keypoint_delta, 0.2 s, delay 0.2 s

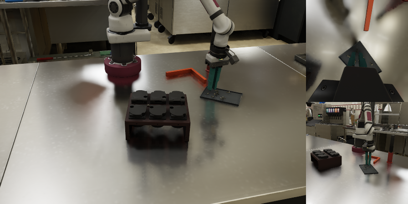R 238 503 979, -4 100 7, 92 1 39, 10. Camera 531, 0 51 86, 100 -1 0

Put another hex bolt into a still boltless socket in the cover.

R500503500499500500499500499
